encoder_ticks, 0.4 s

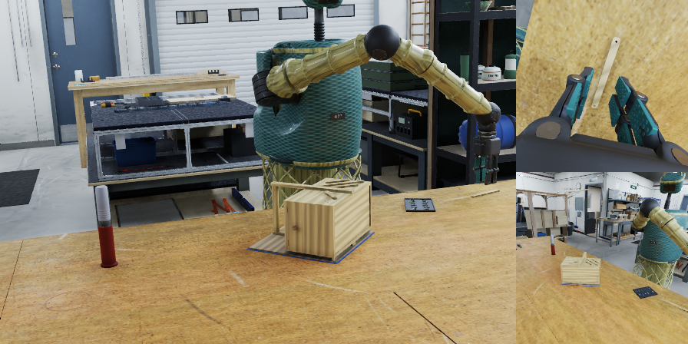R joints 113 -24 56 83 -57 -54 168, 545 412 61, 0 0 -100, 98 18 0, 35. Torso joints 609. Base. Camera 2355 -1064 626, -92 31 -22, 33 94 -5
3334,1779,2688,2989,1397,1434,3962,35,609,0,0,2048

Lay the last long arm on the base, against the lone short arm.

3276,1779,2690,2967,1338,1422,3988,22,612,0,0,2048
